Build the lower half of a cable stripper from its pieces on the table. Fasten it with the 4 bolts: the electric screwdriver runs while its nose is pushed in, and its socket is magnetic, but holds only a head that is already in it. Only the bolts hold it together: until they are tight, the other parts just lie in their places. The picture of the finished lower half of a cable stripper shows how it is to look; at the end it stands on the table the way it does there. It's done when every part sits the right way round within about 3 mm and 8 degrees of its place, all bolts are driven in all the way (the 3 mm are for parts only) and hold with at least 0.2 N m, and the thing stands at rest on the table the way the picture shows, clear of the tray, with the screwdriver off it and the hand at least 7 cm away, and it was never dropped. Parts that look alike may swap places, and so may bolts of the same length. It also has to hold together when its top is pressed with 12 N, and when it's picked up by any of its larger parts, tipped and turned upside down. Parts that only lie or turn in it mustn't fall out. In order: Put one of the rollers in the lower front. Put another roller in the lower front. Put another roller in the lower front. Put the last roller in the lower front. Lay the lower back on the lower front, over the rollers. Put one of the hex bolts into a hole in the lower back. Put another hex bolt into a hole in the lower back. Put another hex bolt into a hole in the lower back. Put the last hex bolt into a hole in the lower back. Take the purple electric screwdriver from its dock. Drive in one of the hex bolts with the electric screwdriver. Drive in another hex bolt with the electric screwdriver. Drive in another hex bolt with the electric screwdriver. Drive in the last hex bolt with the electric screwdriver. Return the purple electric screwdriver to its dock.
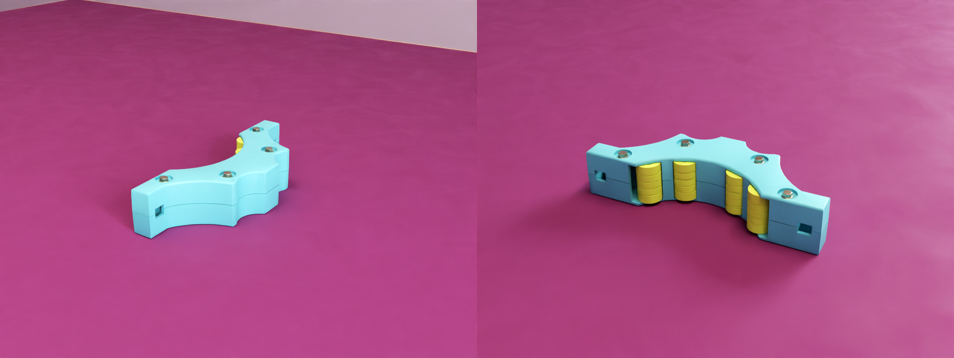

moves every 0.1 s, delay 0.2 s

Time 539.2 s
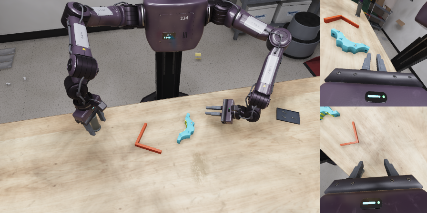C552 R441715388516598493459500409062e421646468 L560760445412535532515457589016e635687490

L548504516521486475500
L550505512521485475500
L553504508520483475500
L555503506519481475500
L556502506518480475500
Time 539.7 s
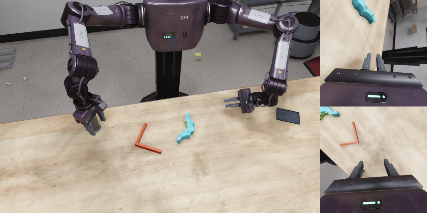C552 R441715388516598493459500409062e421645468 L586760455425559531469428562016e642679501

L556503506516478475500e500487503
Re505503497 L555504504515477476500
L554505499513477477500e497493496
L553506494512476477500
L553504486510476477500
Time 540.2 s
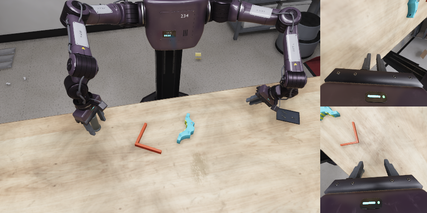C552 R441715388516598493459500409062e420645468 L616762458445579527422440516016e644674506

L553507483509476478500
L552508481507475479500
L549508482505476479500
L544507487503478482500
L536504490502482485500
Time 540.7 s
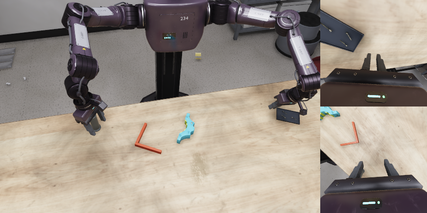C552 R441715388516598493459500409062e421646468 L645766451468592524409477467016e640673498

L525502492501487489500
L514500494500492493500
L505500497
hold
hold
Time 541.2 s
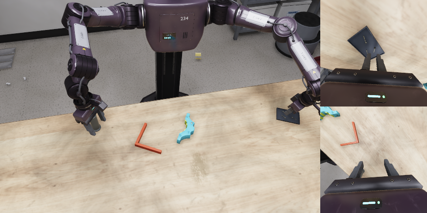C552 R441715388516598493459500409062e421646468 L662768446483596521420499440016e636676491

hold
hold
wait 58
L499499502500497499500
L499499501501493498500
L500499501501486496500
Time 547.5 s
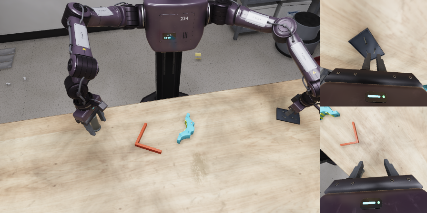C552 R441715388516598493459500409062e421646468 L662769445484597520420500439016e636676491

L500499501502480494500
L501499502502474493500
L500499502502469493500e503499505
L501499502502467493500
L501499500502467492500
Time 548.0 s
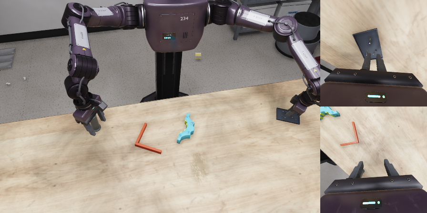C552 R441715388516598493459500409062e421646468 L663769445486597518448509415016e638677493

L502500501502466492500
L502499501501466493500
L502499502501466494500
L501499502501466494500
L501499502501466494500e502498504
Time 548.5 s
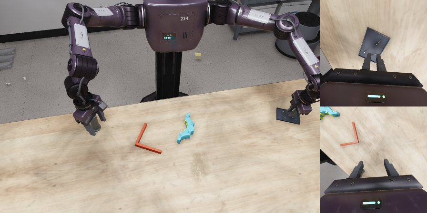C552 R441715388516598493459500409062e421646468 L664769445490599514511515402016e641677499

L501499501501466494500
L502499501500466494500
L502500502500466495500
L502499502500466495500
L502499501499466495500
